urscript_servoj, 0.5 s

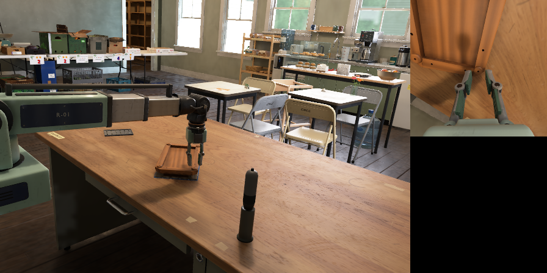R joints 6 87 107 108 0 -87 116, 720 -67 72, 0 0 -100, 85 -53 0, 29. Torso joints 610. Base. Camera -144 -962 578, 68 67 -31, 71 -70 6
servoj([0.0998, 1.5121, 0.107, 0.108, -0.0024, -1.5156, 2.0266])
rq_move(179)
set_torso([0.610])
set_base([0.000, 0.000, 0.0000])

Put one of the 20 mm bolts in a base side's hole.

servoj([0.0999, 1.5409, 0.107, 0.108, -0.0023, -1.5444, 2.0265])
